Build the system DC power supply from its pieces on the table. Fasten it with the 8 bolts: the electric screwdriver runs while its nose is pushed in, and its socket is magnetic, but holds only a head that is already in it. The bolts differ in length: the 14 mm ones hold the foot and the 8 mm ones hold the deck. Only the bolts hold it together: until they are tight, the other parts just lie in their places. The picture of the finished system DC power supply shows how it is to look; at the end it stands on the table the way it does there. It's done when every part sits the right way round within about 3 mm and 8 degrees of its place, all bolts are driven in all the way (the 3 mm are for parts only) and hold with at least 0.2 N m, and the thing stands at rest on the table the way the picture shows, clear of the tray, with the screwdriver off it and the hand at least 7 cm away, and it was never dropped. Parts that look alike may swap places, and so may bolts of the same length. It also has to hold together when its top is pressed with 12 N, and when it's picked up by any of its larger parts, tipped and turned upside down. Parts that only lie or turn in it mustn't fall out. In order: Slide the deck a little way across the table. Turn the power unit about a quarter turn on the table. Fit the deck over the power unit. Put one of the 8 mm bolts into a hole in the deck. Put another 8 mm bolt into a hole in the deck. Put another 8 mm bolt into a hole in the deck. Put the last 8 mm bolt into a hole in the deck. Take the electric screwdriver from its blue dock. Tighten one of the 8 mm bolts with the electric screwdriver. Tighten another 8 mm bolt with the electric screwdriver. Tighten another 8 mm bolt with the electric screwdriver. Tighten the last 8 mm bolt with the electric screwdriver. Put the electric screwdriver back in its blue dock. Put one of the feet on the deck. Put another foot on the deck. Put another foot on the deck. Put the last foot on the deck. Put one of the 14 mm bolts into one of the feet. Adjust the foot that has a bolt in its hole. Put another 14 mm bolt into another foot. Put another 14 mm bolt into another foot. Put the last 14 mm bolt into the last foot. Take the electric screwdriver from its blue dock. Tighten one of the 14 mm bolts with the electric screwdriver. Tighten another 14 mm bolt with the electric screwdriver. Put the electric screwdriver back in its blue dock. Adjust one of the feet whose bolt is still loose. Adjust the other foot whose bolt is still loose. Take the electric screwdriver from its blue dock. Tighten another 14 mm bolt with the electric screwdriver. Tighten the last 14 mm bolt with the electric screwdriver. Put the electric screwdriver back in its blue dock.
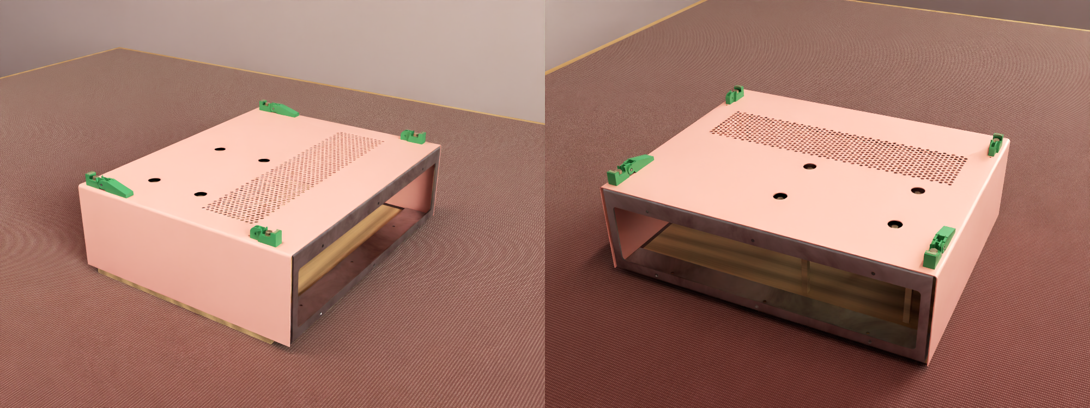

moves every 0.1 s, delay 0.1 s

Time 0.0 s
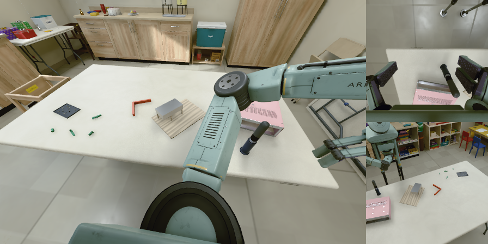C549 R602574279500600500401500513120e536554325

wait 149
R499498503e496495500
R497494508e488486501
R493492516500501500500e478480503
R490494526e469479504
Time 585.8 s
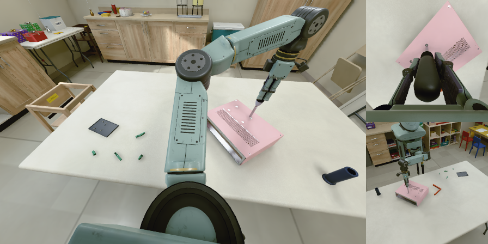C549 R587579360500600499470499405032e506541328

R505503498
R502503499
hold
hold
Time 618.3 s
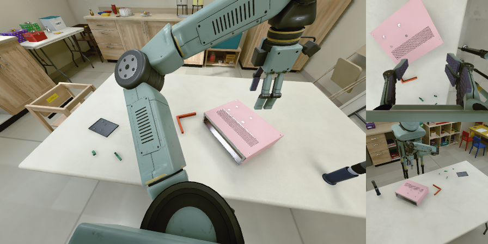C549 R551557327512599499493500400082e465540320

R451500501500501500500e453499472
R450500497500501499505e453498467
R450500496e456502467
R450500496499501499500e459501463
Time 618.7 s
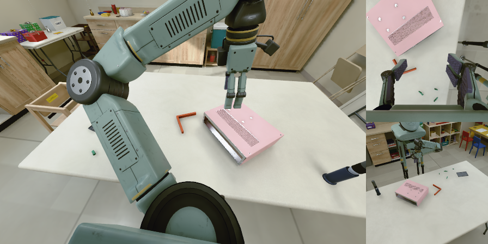C549 R529556326513599499492500400087e445540306

R450500496e462504462
R451499495500500500504e466502460
R450499494499500499500e468500455
R451499494499501499500e473500454
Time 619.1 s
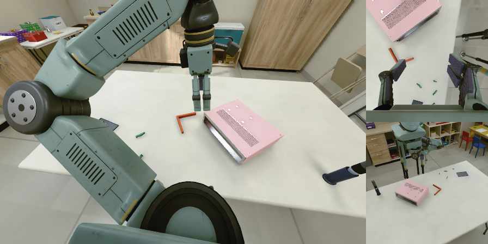C549 R507557324515599498491500400091e428541287

R452500494e478499453
R453500494500500500504e482498453
R452502494500500499500e485497451
R451506495e487500453
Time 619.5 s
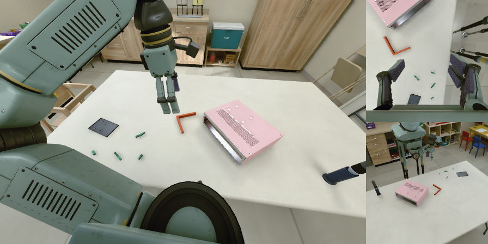C549 R485557321517598498490500400095e419541265

R455515495500501499500e490505459
R459524495499501499503e492508461
R466532495e495506463
R472538496500500500500e494512470
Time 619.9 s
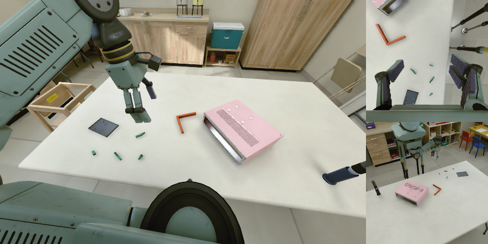C549 R467567318519598497489499401098e416544248

R476543497500501499500e494516474
R479546497e496513475
R480545496500500499500
R480544496500500499504e495525483
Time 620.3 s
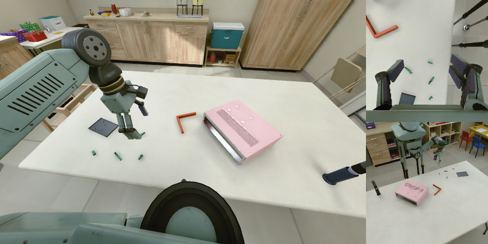C549 R457587317521598497488499401098e413552237

R480546497
R481546497500501500500
R483545497501501499497
R483545496
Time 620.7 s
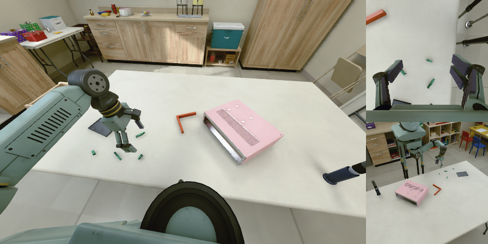C549 R449607315523597497487500401100e412564231

R484539496500500500500
R486534497
R490526498500500500500
R494517499
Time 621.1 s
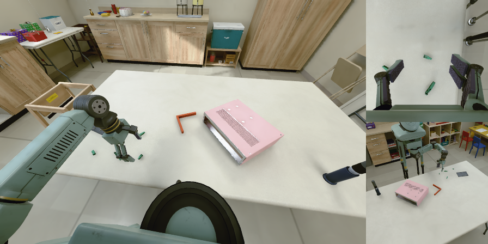C549 R443622314524597497487500401099e412574228

R497509500500500500500
hold
hold
hold
hold
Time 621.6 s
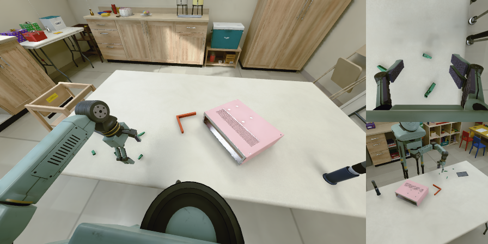C549 R442624314524597497487500401099e412575227

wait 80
R500500500500500500491
R501502499501503502500
R503504499501507505479
R504505499502510506500
R503506499502511506483
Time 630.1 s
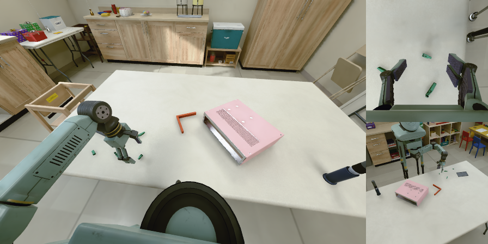C549 R443625314519598496479500402079e411574228

R504506499502510506500
R505506499502510506482
R504506499502511507500
R504506499502511507484
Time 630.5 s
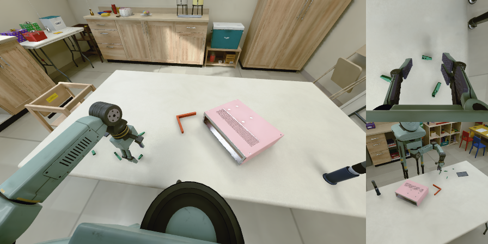C549 R445628313509600497464501407056e411573229

R504505500502510506500
R503504500502508505500
R502502500501505503500
hold
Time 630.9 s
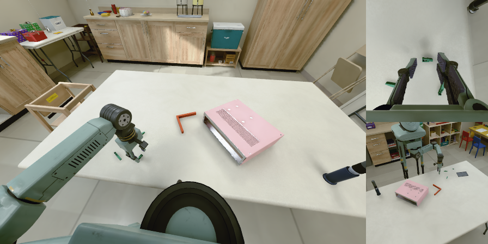C549 R446630313500600499451500413045e411573230

R500500500
hold
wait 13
R499502500500500500495
R499507499
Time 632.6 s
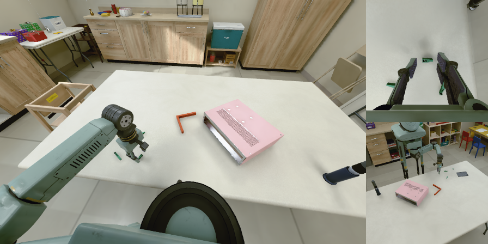C549 R446630313500600499451499413045e411573230

R499511499500500500493
R498512500
R499510500
R500508500
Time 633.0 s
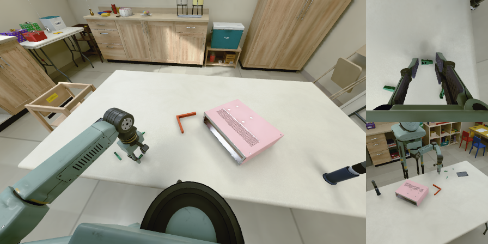C549 R446635313500600499451499413037e411575230

R500506500
hold
hold
R500500500501500500485
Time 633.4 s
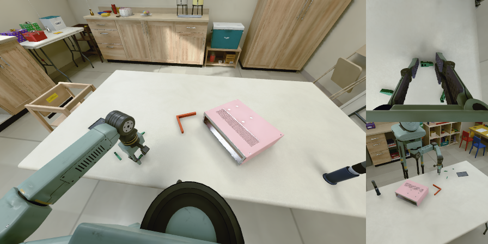C549 R446637313500600499451499413037e411576230

hold
hold
hold
hold
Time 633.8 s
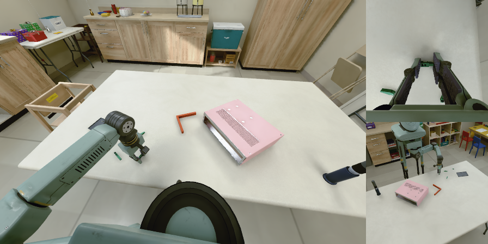C549 R446637313500600500451500413027e411576229

hold
R500500500500500500493
R500500500500500500504
hold
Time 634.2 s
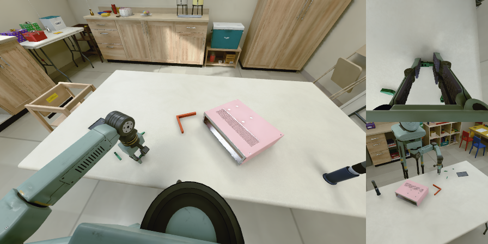C549 R446637313500600500451500413027e411576229

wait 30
R500499500
R501493500499501500500
R503485500499501499500
R508474502497502496500
R513466503495504493500
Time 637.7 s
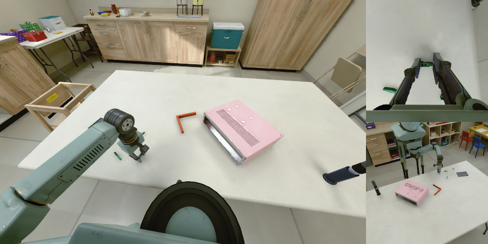C549 R447632313502600499450500414027e411573231

R517462504493505490500
R522459504492507488500
R530463505491507487500e499485531
R537470507490507487500e502475534
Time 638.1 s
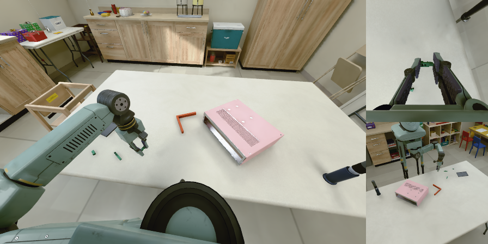C549 R455615315516598488442499418027e410566241

R543479509490508487500e504478540
R547487511490507487500
R549492512490507488500
R550498511490507489500
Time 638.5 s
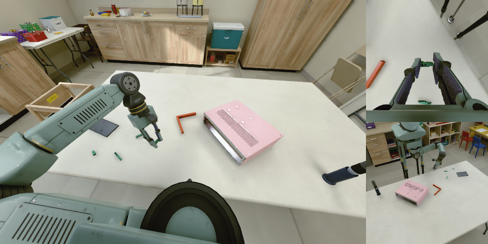C549 R475607319531590471433499425027e412563261

R549500510490506490500
R550500511490506490500e515510548
R550500510490506491500
R551499509490506491500
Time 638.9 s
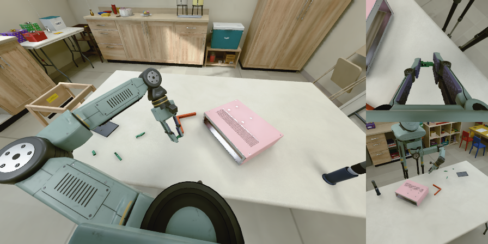C549 R497606324540579453426498433027e419567283

R550499509490506491500
R548500509489506491500e527515543
R550500509489506491500
R549500509489505491500
